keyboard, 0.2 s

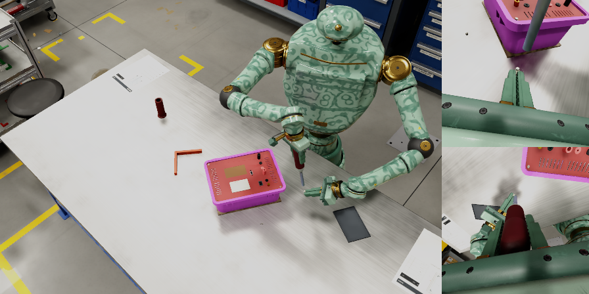R 224 1223 966, 19 98 -6, -50 15 85, 35. L 278 1437 944, -80 54 27, 32 0 95, 2. Base. Camera 1521, -4 76 64, 100 6 0

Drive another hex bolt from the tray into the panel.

R> d3 f12 s3 q1 x12 L> x2
